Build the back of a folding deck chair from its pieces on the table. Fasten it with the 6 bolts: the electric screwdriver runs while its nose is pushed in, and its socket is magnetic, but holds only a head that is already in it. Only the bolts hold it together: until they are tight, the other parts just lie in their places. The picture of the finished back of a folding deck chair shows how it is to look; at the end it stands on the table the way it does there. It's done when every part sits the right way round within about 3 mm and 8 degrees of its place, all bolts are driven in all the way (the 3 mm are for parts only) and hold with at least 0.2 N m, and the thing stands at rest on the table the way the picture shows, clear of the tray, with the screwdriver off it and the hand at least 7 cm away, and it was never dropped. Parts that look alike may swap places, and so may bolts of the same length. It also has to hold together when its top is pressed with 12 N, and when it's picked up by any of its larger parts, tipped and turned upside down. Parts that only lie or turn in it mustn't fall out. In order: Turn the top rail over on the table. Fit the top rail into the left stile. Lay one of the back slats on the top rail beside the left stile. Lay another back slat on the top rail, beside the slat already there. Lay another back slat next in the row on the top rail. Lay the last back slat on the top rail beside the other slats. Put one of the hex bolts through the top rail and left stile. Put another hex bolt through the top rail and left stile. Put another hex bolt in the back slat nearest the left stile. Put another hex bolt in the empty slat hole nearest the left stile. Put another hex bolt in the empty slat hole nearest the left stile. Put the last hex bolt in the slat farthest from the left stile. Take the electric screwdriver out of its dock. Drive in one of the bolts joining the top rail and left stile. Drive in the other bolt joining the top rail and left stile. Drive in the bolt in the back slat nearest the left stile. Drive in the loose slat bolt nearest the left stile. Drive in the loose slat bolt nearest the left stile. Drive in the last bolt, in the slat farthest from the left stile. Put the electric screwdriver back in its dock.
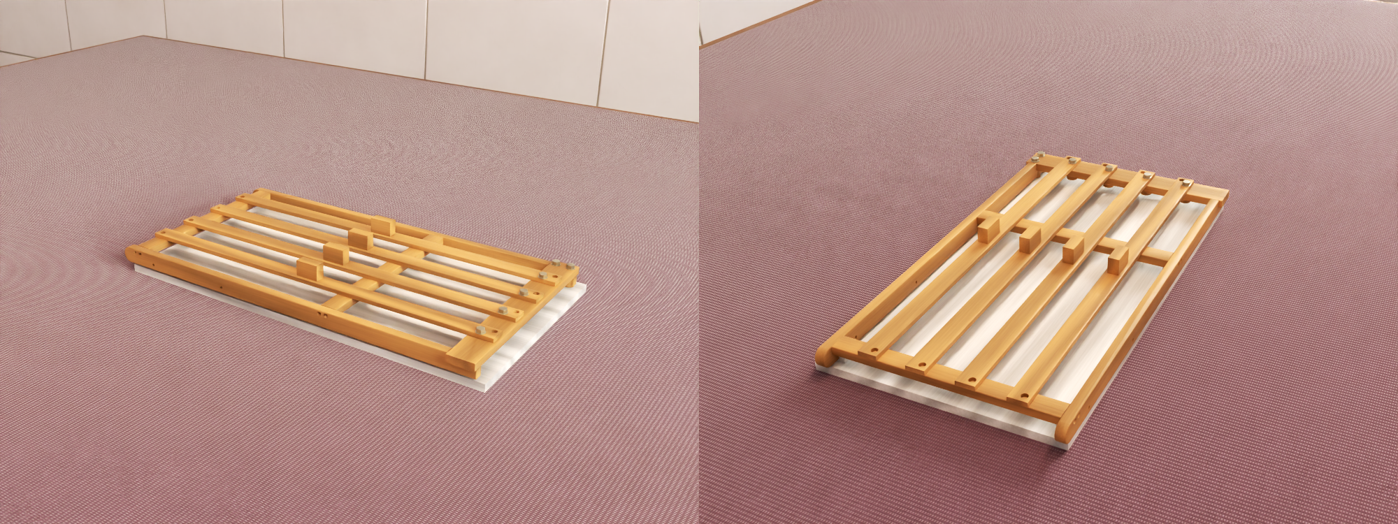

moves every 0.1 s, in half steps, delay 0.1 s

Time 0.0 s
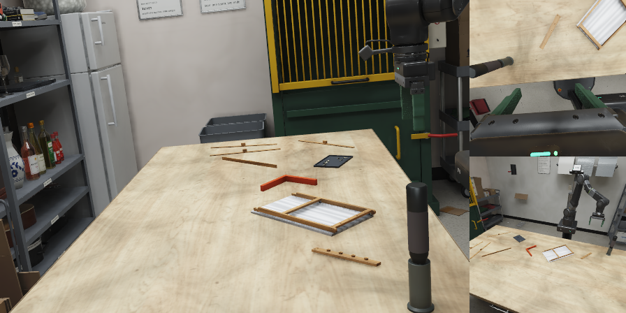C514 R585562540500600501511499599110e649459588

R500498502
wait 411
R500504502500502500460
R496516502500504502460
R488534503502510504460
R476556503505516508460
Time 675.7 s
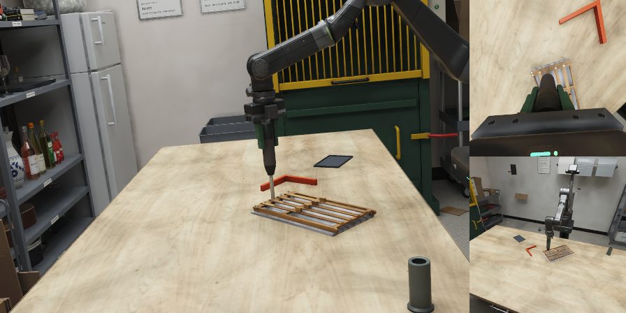C514 R515592650500600500589500546036e593489629

hold
R502506500
hold
hold
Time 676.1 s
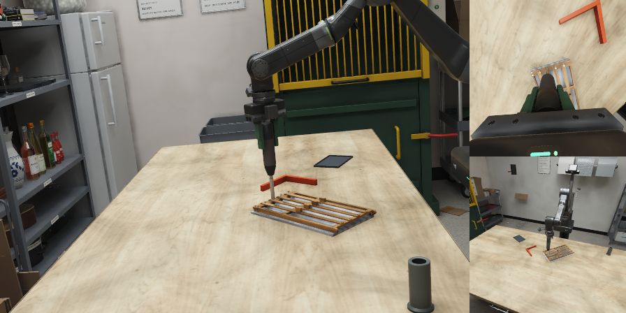C514 R515592650500600500589500546036e593489629

R502506500
hold
hold
hold
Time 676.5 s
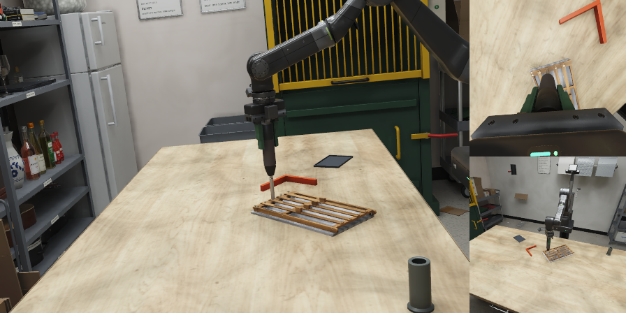C514 R515592650500600500589500546036e593489629

R502506500
hold
hold
R502506500
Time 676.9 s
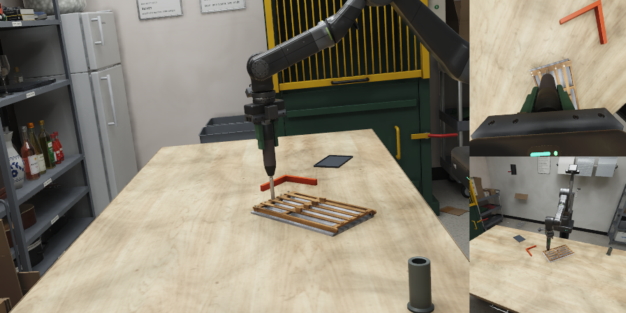C514 R515592650500600500588500547036e593489629

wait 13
R502504500
R502500500
R502494502
R502494504498500500500
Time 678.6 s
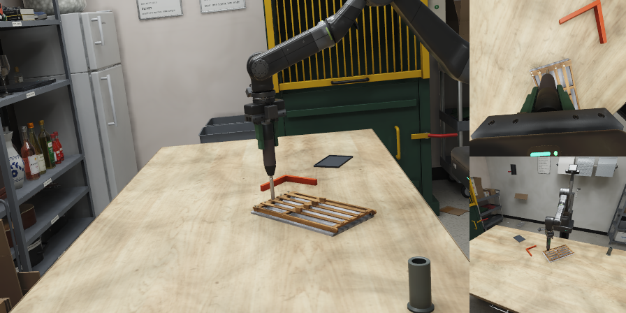C514 R515592650500600500589500546036e593489629

R499496510494500499500
R495500525483500494500
R490502537475500493500
R491506543471500491500
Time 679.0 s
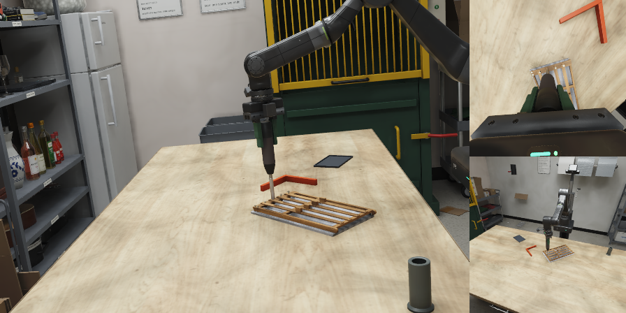C514 R514591654504599489588502547036e590493636

R489508543473500491500
R487510544473500489500
R487512544473500491500
R488512539475500493500
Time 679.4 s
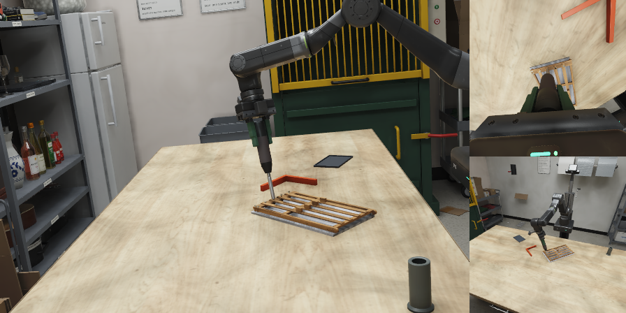C514 R511593662511594469589505546036e584504645

R489506531481500494500
R494496517490500497500
R499486506496500498500
R502482502
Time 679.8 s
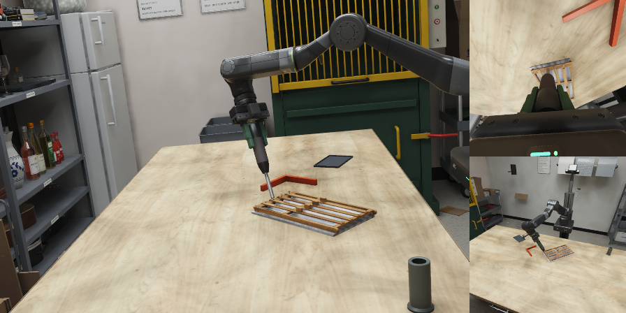C514 R508595669516588455589507546036e579517654

R500484500
R502484500
R502486500498500500500
hold
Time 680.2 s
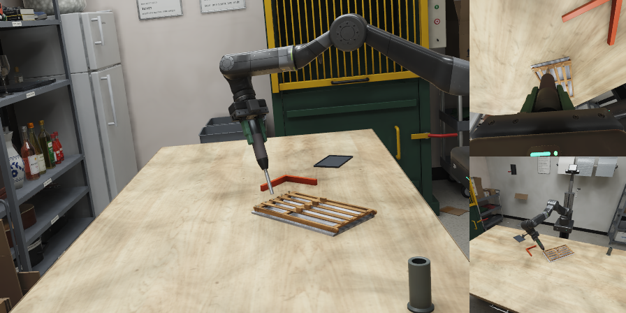C514 R508591669517587454589507545036e579517654

hold
hold
R502496498
hold
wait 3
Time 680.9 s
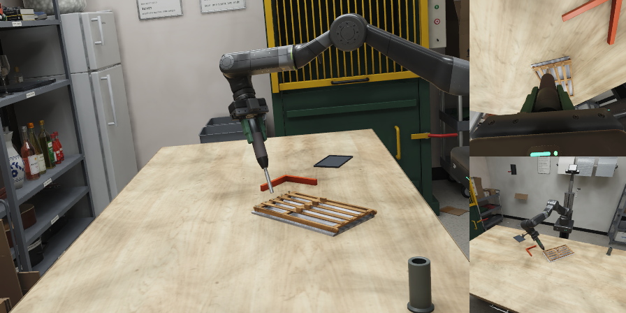C514 R508591669517587454589507545036e579517654

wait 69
R504496496
R505492489506502503500
R510486479515500506500
R515478466523500508500
R518476460529500509500
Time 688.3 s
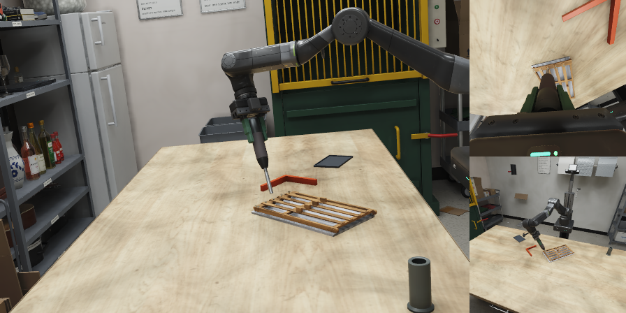C514 R509590666513591461589507546036e583507649

R524478465531500511500
R533482472531500511500
R538484478531500511500
R536486482529500511500
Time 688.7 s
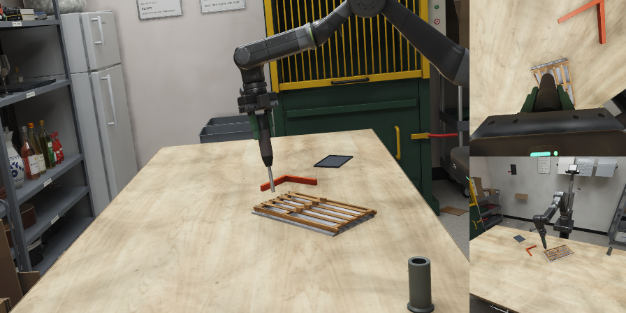C514 R515587659505599484589503546036e593490637

R527492487521500508500
R517498494510500503500
R508500499506500499500
R504498500
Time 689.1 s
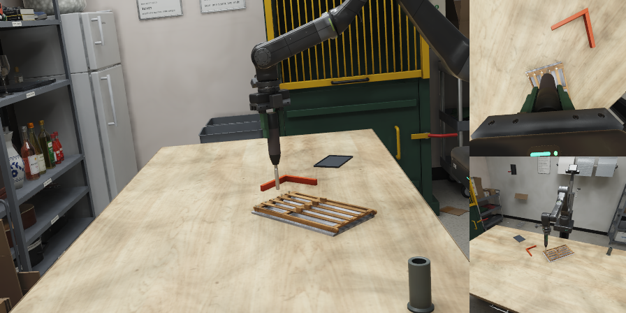C514 R520586657501600498589500546036e598485633

R504496498502500502500
hold
hold
hold
